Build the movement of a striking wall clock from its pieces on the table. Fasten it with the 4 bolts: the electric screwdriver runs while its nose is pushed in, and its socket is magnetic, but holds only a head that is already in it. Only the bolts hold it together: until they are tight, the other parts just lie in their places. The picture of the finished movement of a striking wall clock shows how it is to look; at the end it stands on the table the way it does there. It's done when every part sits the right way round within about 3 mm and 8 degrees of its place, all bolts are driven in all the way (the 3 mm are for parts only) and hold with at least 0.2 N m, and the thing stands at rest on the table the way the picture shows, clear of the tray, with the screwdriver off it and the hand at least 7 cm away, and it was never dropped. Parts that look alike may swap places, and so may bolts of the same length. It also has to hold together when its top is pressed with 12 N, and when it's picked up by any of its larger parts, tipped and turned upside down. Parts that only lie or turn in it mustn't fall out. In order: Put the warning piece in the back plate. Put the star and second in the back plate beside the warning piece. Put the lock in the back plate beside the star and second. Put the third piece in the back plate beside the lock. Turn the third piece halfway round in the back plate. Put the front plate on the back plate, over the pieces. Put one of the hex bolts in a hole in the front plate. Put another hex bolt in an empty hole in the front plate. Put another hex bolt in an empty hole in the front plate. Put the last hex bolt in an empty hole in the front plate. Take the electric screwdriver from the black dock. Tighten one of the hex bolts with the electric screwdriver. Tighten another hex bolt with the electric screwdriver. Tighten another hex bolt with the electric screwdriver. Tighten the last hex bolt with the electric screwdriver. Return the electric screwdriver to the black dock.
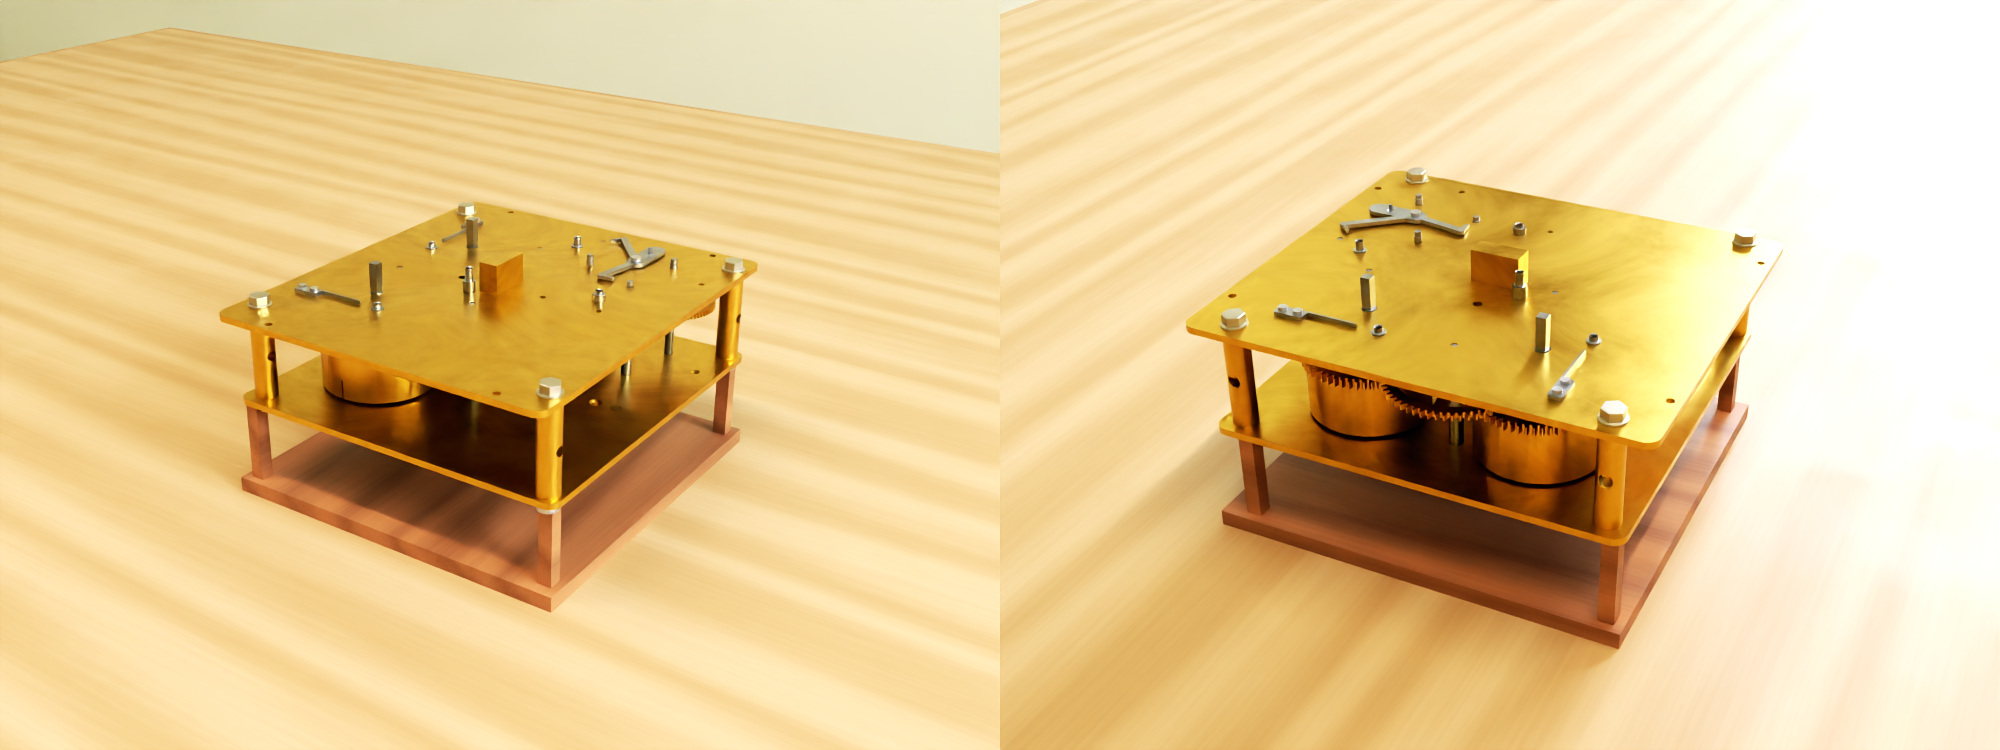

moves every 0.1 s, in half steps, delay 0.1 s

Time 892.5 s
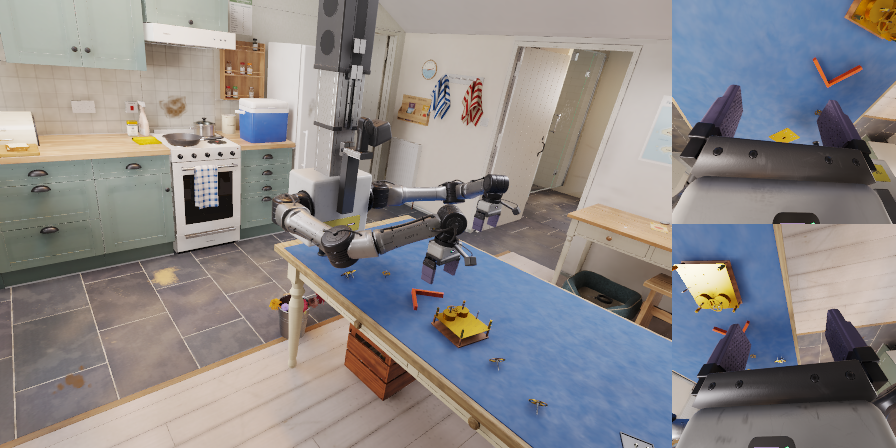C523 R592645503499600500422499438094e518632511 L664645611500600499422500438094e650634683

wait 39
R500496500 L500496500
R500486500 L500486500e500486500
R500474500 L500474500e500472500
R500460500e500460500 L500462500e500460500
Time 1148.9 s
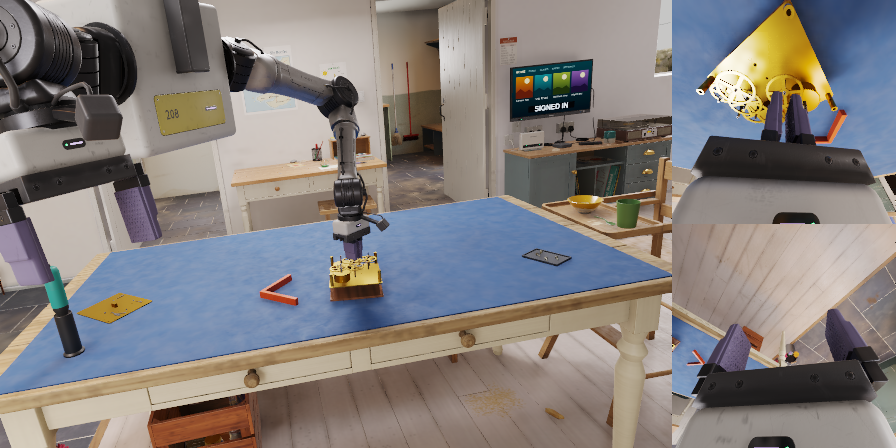C517 R444532345514599491451499413094e356479348 L500618551500600500429500429009e499513607

L500510500
hold
hold
L500500500
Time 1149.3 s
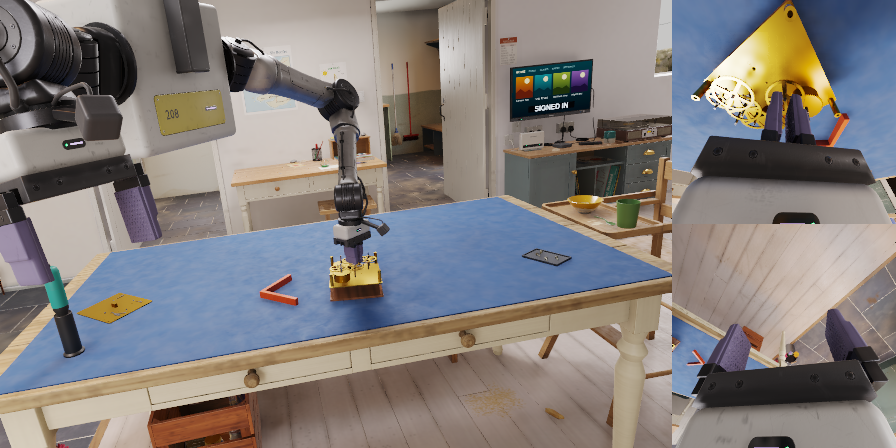C517 R444532345514599491451499413094e356479348 L500620551500600500429500429009e500514606

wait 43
L498504499
L498508499
L498510499499500502500
L498510499e507502493
L498508499
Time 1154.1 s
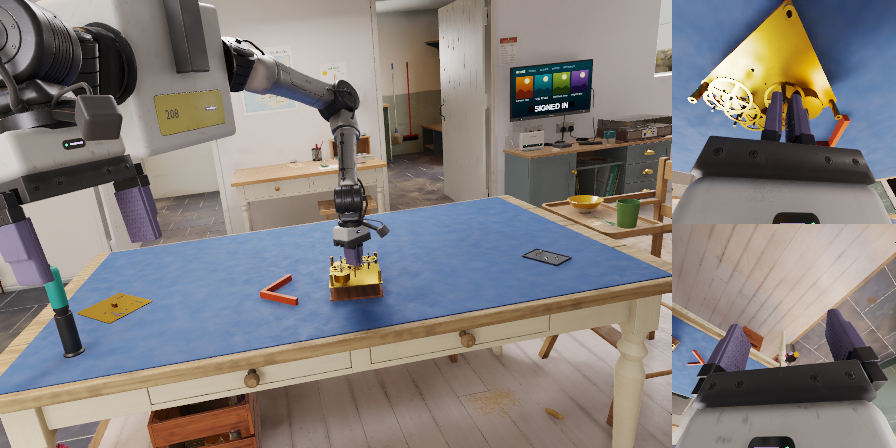C517 R444532345514599491451499413094e356479348 L500622551499600499429499429009e500515606

L499506497
L498506499
L498506499
L500504500
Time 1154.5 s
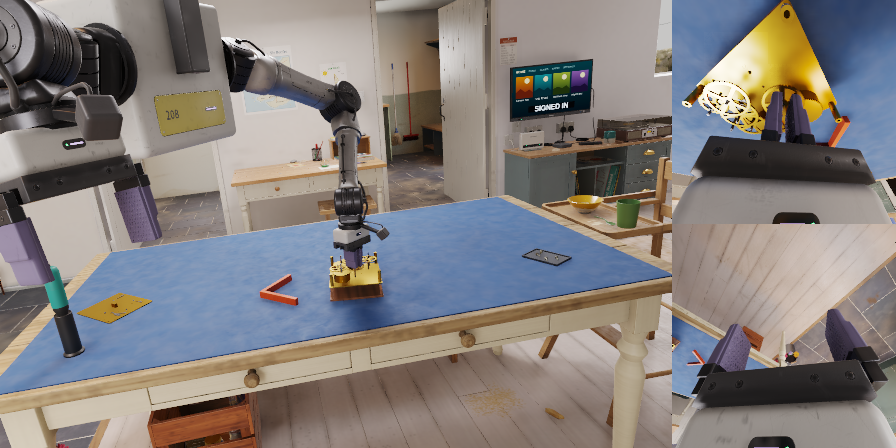C517 R444532345514599491451499413094e356479348 L500623550499600499429499429009e501515604

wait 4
L500502500500500500491
hold
hold
hold
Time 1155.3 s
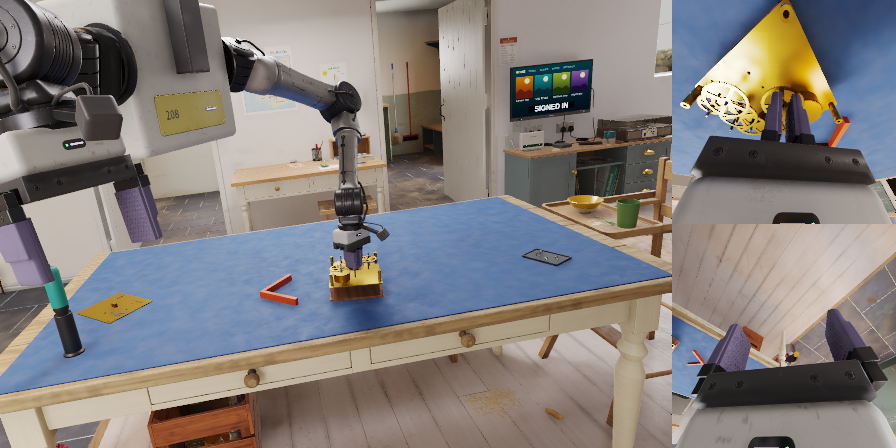C517 R444532345514599491451499413094e356479348 L500624550499600499429499429009e501516604

hold
hold
hold
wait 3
L498502499500490500500
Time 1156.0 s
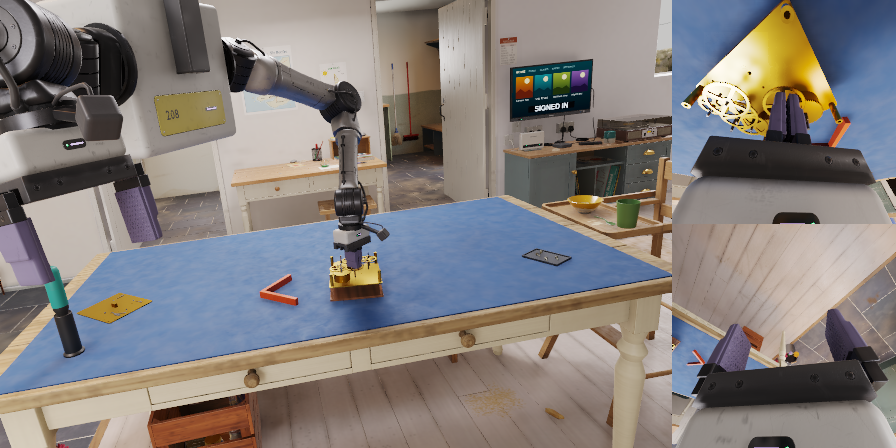C517 R445532345514599491451499413094e356479348 L500624551499600499429499429002e501516604

L498502499500472500500
L497502501500456500500
L499502502500444500500
L500502500500436500500
